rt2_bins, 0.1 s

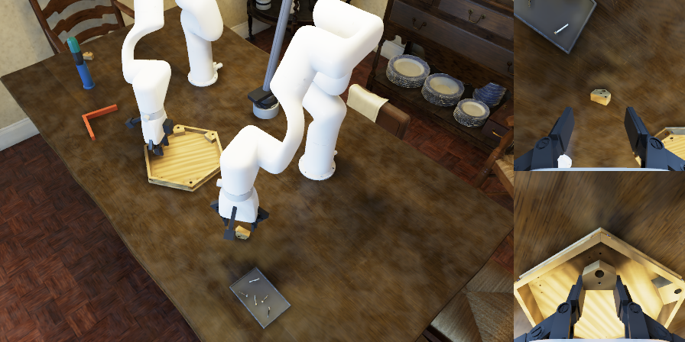R 429 -66 50, 0 0 -100, -82 -57 0, 39. L 449 388 117, -2 -1 -100, 58 -82 0, 69. Camera 828 887 1084, -42 -48 -77, -75 66 0

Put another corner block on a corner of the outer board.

0 128 128 128 128 128 128 173 128 128 126 128 128 128 66
